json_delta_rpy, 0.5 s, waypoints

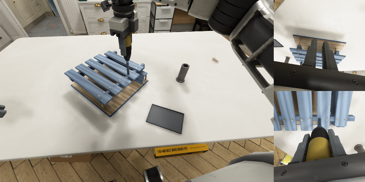R 538 -90 219, 1 0 -100, 77 -64 0, 36. L 374 302 185, 25 -43 -87, 86 51 0, 12. Base. Head -15 49. Camera 115 -20 459, 64 -17 -75, -26 -97 0

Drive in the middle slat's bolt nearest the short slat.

{"right": {"position": {"x": 0.1, "y": -0.1, "z": 0.5}, "rotation": {"roll": 0.1, "pitch": 0.3, "yaw": -0.1}, "grip": 0.18}, "left": {"position": {"x": 0.3, "y": 0.1, "z": -0.4}}, "head": {"pan": 0.1, "tilt": 0.0}}
